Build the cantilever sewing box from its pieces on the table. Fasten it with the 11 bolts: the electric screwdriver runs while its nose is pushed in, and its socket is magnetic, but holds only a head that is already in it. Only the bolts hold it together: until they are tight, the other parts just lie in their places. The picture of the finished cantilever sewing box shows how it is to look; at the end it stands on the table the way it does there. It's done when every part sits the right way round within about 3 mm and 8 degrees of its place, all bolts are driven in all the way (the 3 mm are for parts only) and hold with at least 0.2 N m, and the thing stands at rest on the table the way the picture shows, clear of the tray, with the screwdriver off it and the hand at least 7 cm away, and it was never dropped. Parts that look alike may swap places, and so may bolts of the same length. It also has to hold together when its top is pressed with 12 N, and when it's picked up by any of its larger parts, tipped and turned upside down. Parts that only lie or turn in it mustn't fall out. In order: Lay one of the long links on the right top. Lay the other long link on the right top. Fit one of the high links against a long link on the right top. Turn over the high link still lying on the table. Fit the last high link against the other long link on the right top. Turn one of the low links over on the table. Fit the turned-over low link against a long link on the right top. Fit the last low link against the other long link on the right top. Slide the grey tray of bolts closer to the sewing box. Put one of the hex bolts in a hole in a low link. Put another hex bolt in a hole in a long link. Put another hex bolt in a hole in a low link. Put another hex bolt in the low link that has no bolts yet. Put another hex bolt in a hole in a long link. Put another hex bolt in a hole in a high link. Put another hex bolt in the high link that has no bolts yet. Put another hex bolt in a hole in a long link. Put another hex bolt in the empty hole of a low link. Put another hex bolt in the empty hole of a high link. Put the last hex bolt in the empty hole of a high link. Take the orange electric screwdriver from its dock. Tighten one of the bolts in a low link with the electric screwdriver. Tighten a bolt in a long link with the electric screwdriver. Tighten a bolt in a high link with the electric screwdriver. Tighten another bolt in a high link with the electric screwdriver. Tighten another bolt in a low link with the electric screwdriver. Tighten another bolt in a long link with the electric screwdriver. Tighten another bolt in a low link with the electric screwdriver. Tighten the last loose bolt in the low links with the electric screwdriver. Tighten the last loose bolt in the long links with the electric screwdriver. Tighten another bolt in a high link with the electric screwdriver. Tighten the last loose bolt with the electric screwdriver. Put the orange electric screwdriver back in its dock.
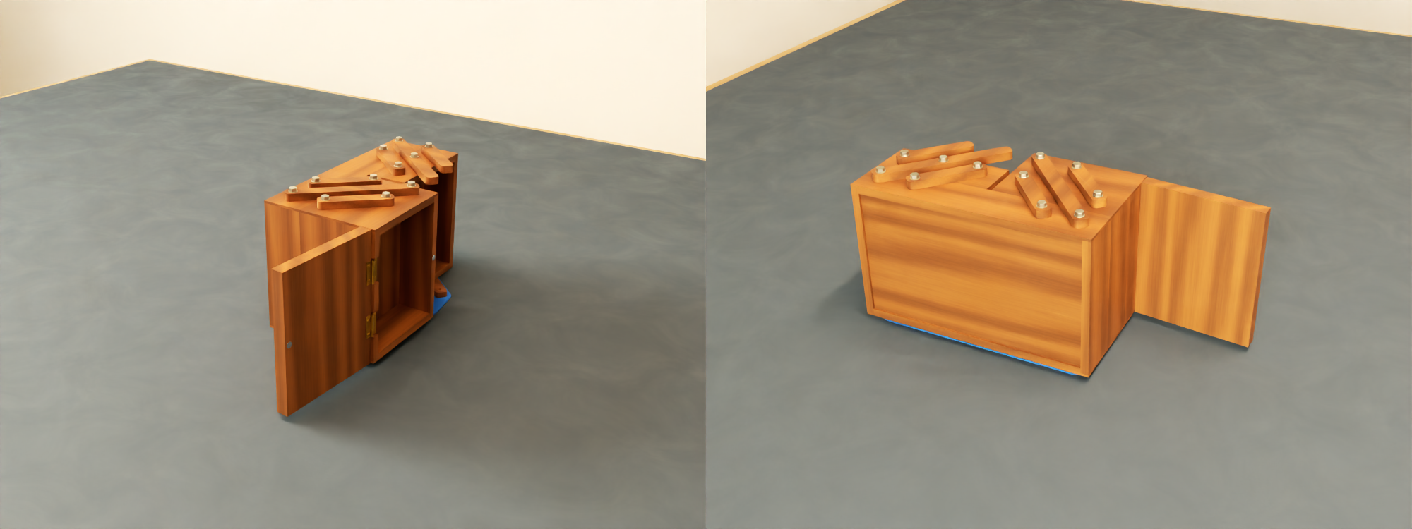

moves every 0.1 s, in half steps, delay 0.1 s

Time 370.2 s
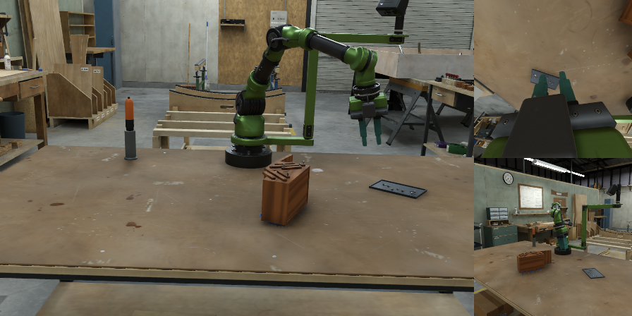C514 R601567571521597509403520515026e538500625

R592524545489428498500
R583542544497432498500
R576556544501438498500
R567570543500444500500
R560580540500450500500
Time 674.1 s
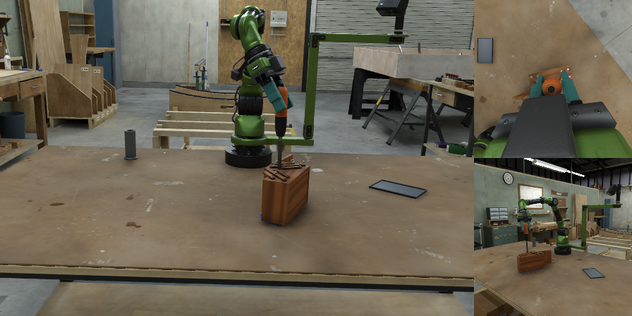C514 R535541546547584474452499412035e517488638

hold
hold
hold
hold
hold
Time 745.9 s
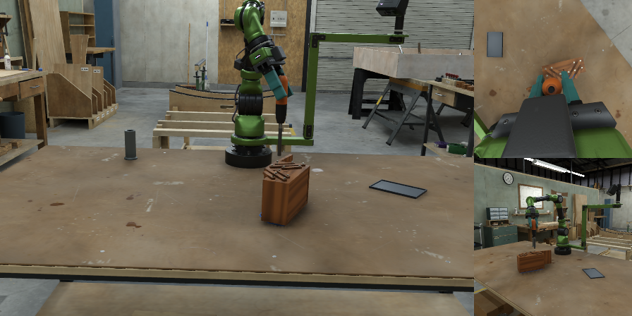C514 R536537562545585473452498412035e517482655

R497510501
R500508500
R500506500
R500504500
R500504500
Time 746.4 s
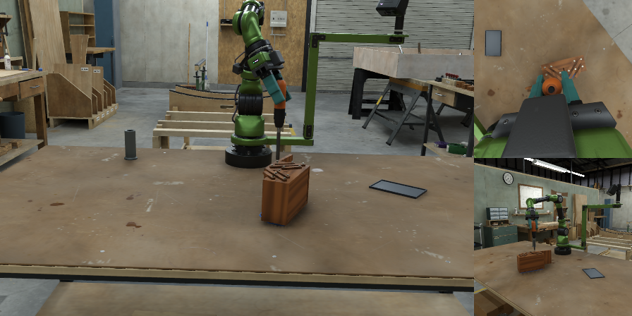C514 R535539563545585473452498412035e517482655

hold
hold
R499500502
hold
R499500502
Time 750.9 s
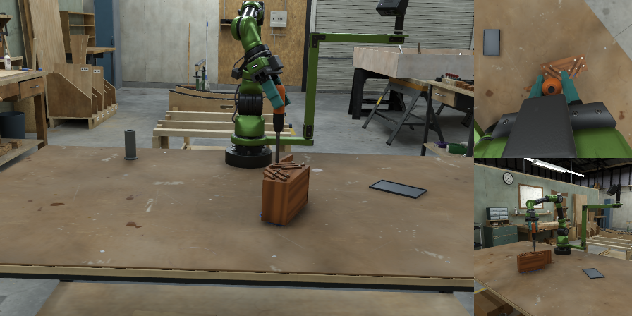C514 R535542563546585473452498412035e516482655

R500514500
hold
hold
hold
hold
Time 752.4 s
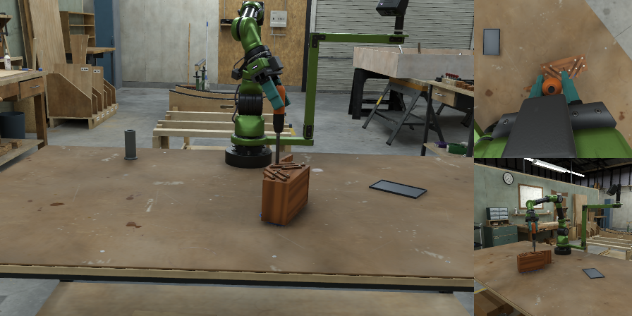C514 R535543563546585473452498412035e516482655

hold
hold
hold
hold
hold
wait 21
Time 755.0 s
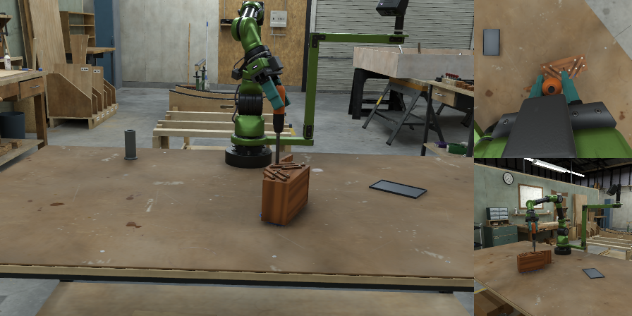C514 R535543563546585473452498412035e516482655

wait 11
R500510500
R502500501
R502492501
R503492499
R503490499
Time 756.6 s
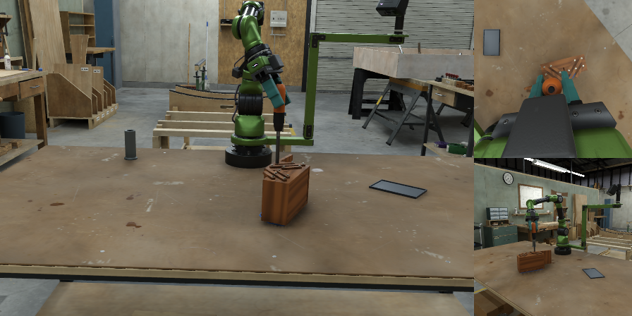C514 R535542563546585473452497412035e517482655

R502482501
R496476502501502498500
R482476502500508500500
R465478505500518500500
R442486511500528500500
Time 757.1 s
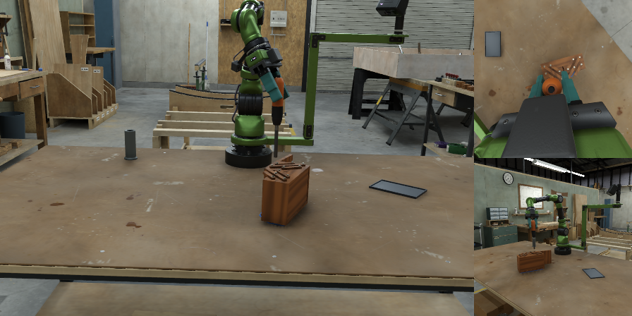C514 R533537563544585471449498414035e516482656

R419494516500538500500
R403496519500546500500
R395498523500550500500
R391500530500554500500
R390500534500556500500
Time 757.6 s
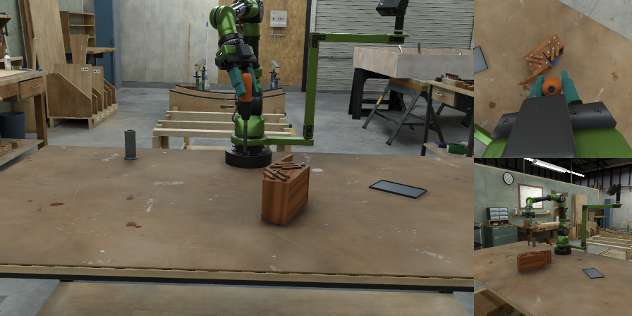C514 R510536568530585456420498441035e515480666

R390502537500556500500
R393504541500556500500
R395504548502556501500
R398502552502556501500
R400502555500558500500
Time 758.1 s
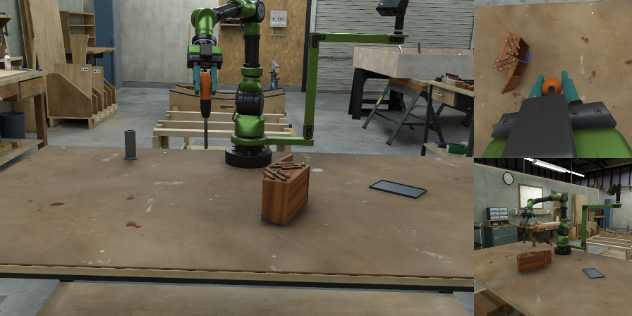C514 R481537579504585447401498489035e516480676

R404502560500560500500
R406500564500560500500
R408500568500560500500
R409502574500560500500
R413502579502560501500
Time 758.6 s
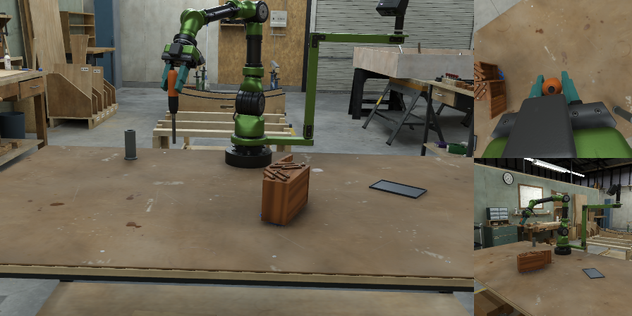C514 R454538598473585455412498548035e520480682

R416500581502560501500
R420500583500560500500
R423500586500560500500
R428500589500560500500
R433500592500560500500
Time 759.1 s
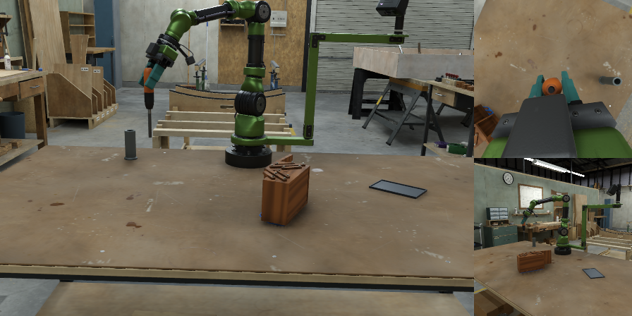C514 R432538620453585476451498587035e521480681

R437502597500558500500
R442502601500558500500
R447500604502558501500
R453498606502556501500
R460502606500556500500
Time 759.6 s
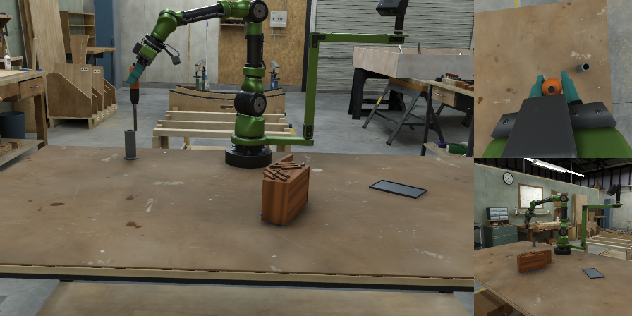C514 R417539647448585504503497600035e518480676

R463502605500554500500
R468502601500552500500
R475502587500544500500
R481504571502536501500
R487508552502524501500
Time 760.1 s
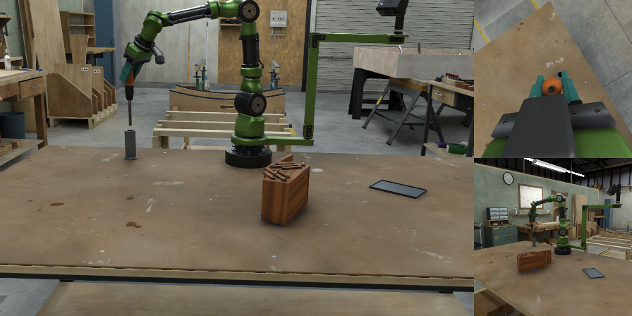C514 R409540672454585526545497589035e511480672

R491510530500516500500
R495506514
hold
hold
hold
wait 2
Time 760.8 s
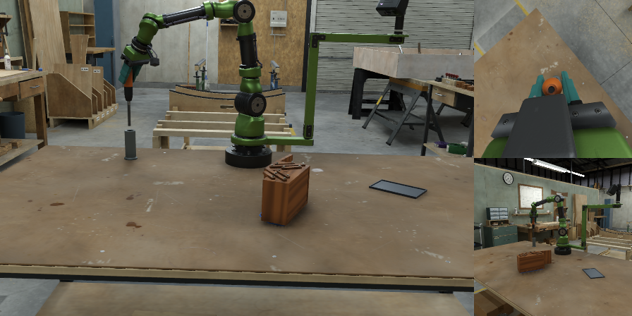C514 R407541676456585529551497586035e509480671

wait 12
R500504500
R500522500
R500540500
R500556500
R500564500
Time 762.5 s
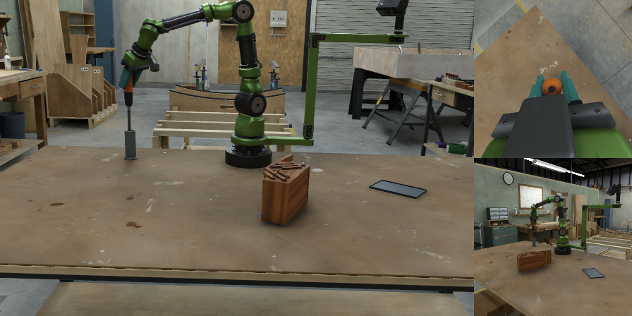C514 R407547676456585529551497586035e508481670

R500566500
R502560501
R502548501
R502536501
R500526500
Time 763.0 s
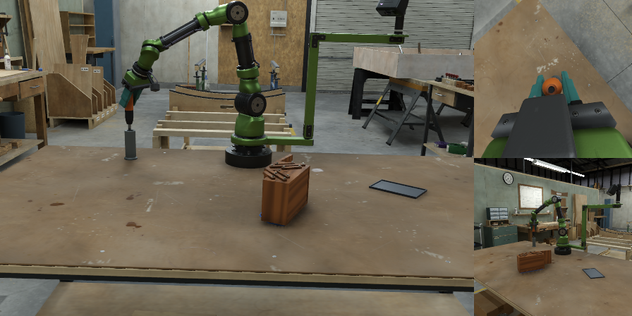C514 R407563676456585529551497586035e503481667

R500518500
R502512501
R502510501
R500510500
R500510500
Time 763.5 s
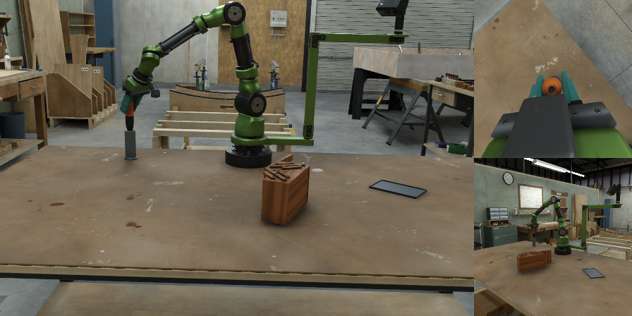C514 R407568677456585529551497586035e501482666

R500508500
R501508498
R501508498
R500508500
R500506500
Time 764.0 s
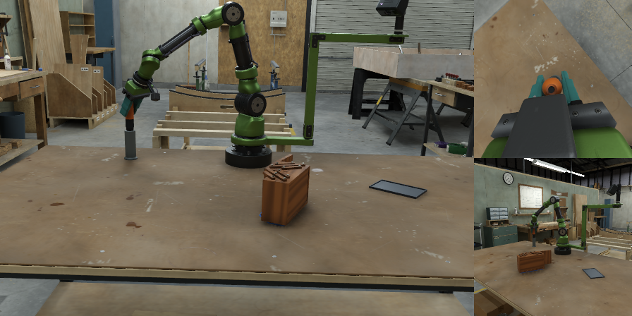C514 R408571677456585530551497586035e500482665

R501504498500500500500
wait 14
R500500500
R500500500500500500520
hold
hold
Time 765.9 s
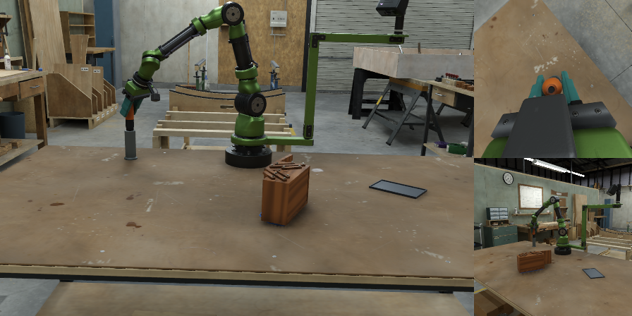C514 R408571677456585530551497586035e500482665

hold
hold
hold
R504494498500500500516
R509482494
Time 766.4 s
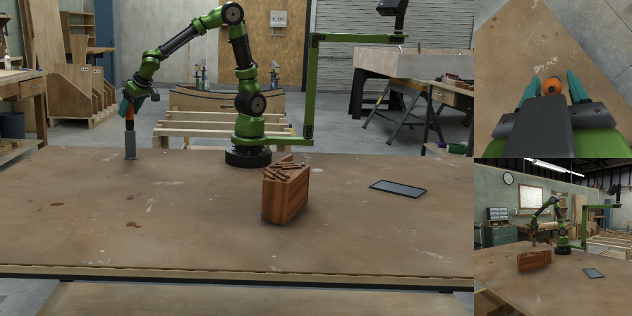C514 R408570677456585530551497586061e500482665

R517468490
R523454484
R527448482
R524442482
R521442487
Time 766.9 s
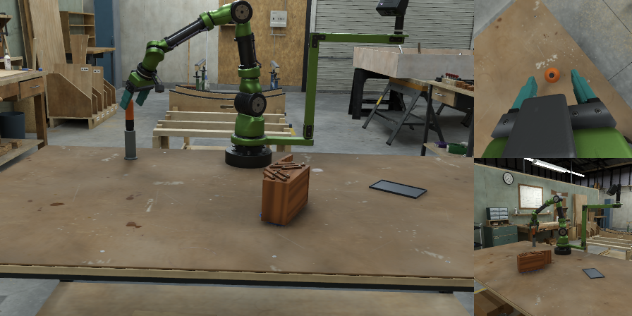C514 R412561673456585530551497586071e507481669

R516444491
R509452494
R502462497
R500476500
R500488500
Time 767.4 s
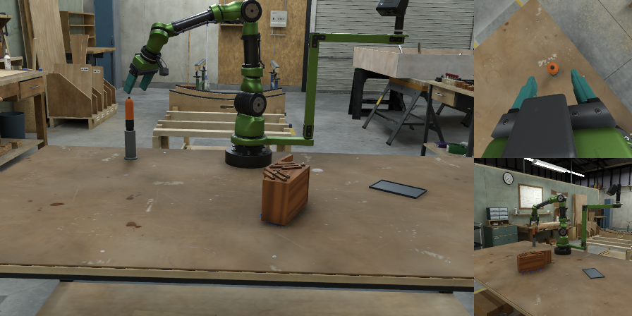C514 R416548671456585530551497586071e514480674

hold
R500500500
hold
hold
hold
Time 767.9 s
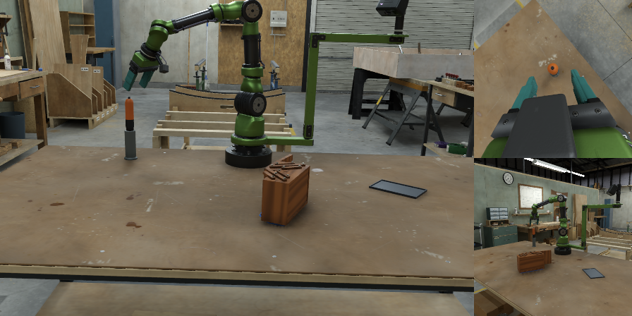C514 R416546671456585530551497586071e514480674

hold
hold
hold
hold
hold
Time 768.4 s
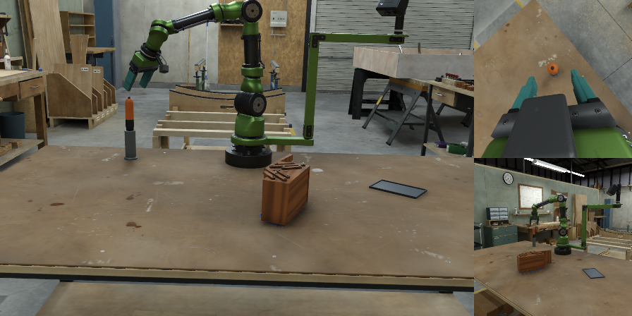C514 R416546671456585530551497586071e514480674

done
